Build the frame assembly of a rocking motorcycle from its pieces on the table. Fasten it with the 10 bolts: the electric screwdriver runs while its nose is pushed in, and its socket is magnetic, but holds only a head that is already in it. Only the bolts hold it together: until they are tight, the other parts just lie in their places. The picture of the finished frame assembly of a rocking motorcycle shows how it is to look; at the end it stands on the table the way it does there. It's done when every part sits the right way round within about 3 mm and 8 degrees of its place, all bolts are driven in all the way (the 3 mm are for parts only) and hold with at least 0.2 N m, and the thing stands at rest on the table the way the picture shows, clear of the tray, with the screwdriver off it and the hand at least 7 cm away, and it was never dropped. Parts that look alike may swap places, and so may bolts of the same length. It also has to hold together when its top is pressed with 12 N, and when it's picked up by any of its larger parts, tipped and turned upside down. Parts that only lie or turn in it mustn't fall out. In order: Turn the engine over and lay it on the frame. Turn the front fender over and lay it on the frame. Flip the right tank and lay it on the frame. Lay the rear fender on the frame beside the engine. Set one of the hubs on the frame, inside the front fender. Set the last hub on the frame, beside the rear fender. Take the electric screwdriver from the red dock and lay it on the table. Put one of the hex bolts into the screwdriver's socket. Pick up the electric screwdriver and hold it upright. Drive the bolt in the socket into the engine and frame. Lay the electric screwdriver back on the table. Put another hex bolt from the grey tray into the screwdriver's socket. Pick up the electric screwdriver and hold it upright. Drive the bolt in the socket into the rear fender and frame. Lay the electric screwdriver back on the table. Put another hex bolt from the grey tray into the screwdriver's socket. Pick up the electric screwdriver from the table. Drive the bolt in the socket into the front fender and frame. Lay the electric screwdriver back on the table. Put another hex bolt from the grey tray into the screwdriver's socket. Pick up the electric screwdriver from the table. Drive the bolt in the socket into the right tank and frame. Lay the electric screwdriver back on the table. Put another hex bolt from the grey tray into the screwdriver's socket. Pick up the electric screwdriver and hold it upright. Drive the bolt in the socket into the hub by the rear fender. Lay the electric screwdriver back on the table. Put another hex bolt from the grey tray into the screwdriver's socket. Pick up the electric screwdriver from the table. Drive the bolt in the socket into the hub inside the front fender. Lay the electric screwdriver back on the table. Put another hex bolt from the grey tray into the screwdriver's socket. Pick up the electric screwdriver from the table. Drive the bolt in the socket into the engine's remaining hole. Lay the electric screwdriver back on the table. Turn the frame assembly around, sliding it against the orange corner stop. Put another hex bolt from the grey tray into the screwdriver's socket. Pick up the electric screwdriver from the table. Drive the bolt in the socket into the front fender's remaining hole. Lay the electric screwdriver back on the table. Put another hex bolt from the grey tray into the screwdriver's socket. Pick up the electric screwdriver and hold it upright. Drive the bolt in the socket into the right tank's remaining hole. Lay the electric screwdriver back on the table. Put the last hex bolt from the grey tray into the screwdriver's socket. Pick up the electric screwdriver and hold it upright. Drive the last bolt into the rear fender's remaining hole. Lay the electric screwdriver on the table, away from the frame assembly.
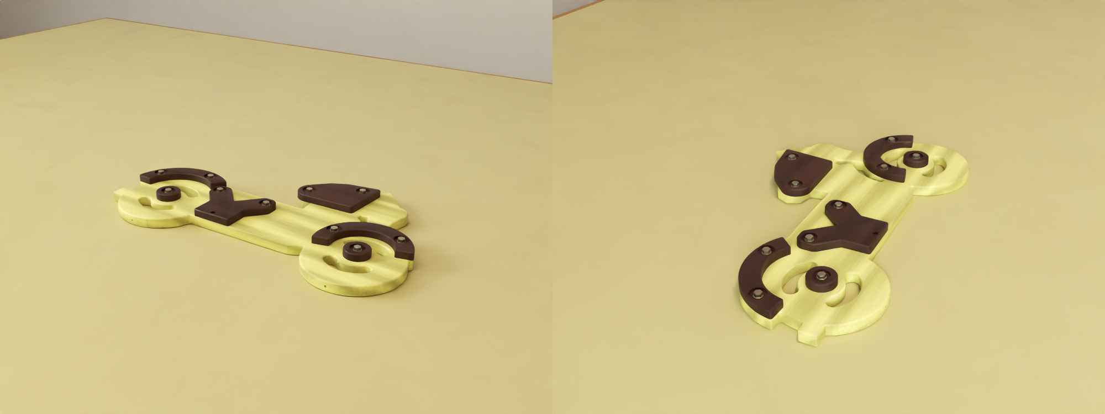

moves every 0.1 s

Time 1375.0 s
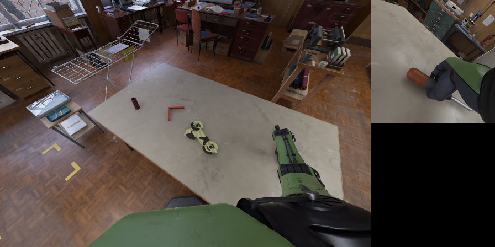C554 R652683328501600502594500465029t515526624i524570625m507570625r490540562e595608275 E495554

hold
Rr500501497
Rm500485495r500501497
hold
Rr500501498
Rr500501498
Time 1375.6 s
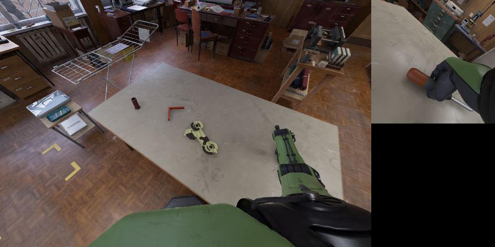C554 R652683328501600502594500465029t515526624i523570625m506570625r490542557e595608275 E495554

hold
Rr500501499
hold
hold
hold
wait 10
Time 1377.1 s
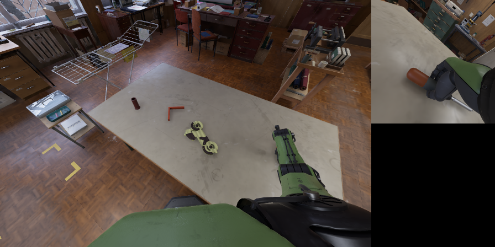C554 R652683328501600502594500465029t515526624i523570625m506570625r490543556e595608275 E495554

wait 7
Rm499484494
hold
hold
hold
hold
hold
hold
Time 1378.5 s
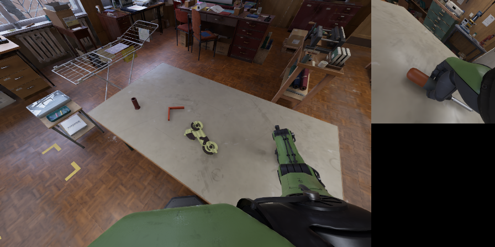C554 R652683328501600502594500465029t515526624i523570625m506570625r490543556e595608275 E495554

hold
R500497500
R502488501499501499500
R507477504500501497500
R517469511504500495500m500485494
R524467516509499493500
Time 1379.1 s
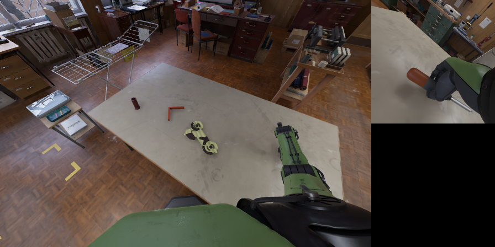C554 R655676330505600503593497464029t515526624i523570625m506570625r490543556e598606274 E495554

R526469522513498492500
R522474524515496493500
R515476526516494493500
R509477526516492493500
R501479525515491494500
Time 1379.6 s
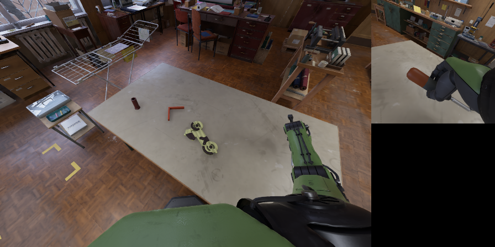C554 R666662343516594530595493471029t515526624i523569625m507570625r490543556e603602271 E495554

R495481523514489495500
R489484518512487495500
R486486514511486495500
R484488508510485496500
R483490504508484496500
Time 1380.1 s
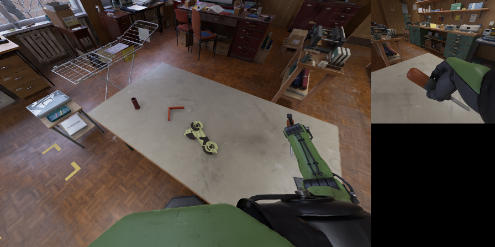C554 R661654353514584553599489492029t515526624i523569625m507570625r490543556e607602261 E495554

R482492501507483497500
R482492500507483498500
R481494499507482499500
R481494497506482500500
R483494496506483501500
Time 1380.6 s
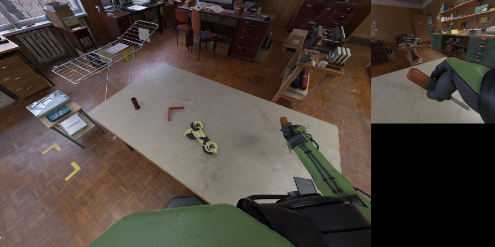C554 R652651353500577564597485518029t514526624i523569625m507570625r490543556e614597248 E495554

R485494495506483503500
R486495493506483505500
R488494492506483507500
R491492492506485508500
R493491492506486509500
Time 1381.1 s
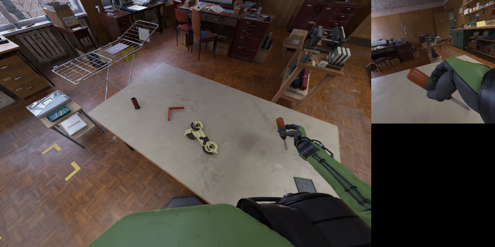C554 R644647350470567568587490548028t514526624i523569625m507570625r490543556e620588242 E495554

R495490492506487511500t504527490
R498489491507488512500
R500488492508489513500
R500488492509491514500m499484494
R497489493510492514500t505527491
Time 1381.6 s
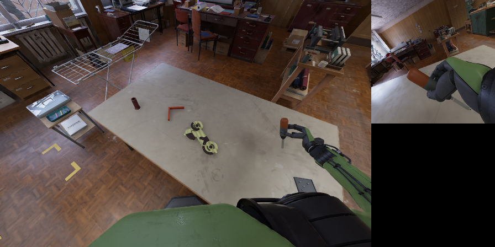C554 R642642346446551567577500563028t514526624i523569625m507570625r490543556e622585242 E495554

R493492493511493513500
R487494492511492513500
R482495490510491513500
R479496487510490513500
R477498484509490513500
